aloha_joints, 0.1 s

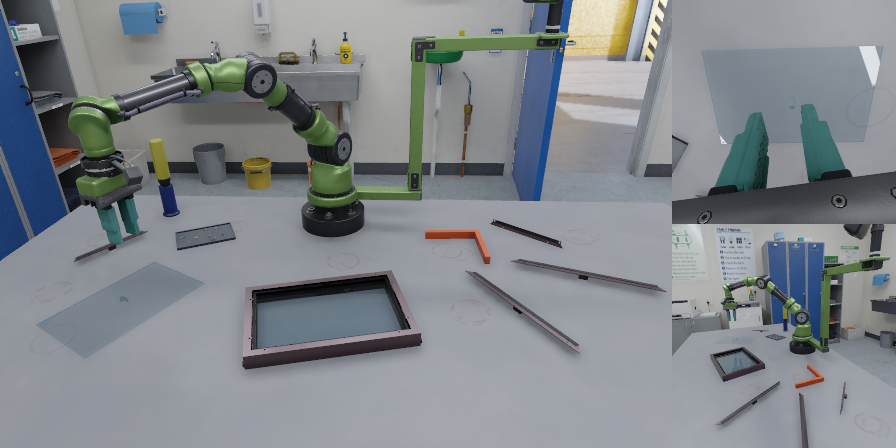R joints 27 43 -22 60 -14 96 32, 413 -335 180, -1 0 -100, 95 -30 -1, 30. Camera 1145 189 581, -88 -14 -45, -14 99 -4
[0.478, 0.746, -0.388, 1.049, -0.245, 1.675, 0.551, 0.32]

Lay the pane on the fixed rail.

[0.495, 0.801, -0.413, 0.996, -0.209, 1.673, 0.663, 0.32]
